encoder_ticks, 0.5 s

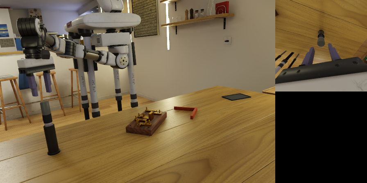R joints 81 106 -86 56 -80 102 -54, 634 -508 251, -1 0 -100, 50 -86 0, 46. Torso joints 573. Base. Camera 1426 -564 399, -84 49 -24, 52 85 -7
2974,3249,1073,2690,1142,3213,1439,46,573,0,0,2048

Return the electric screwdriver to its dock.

done
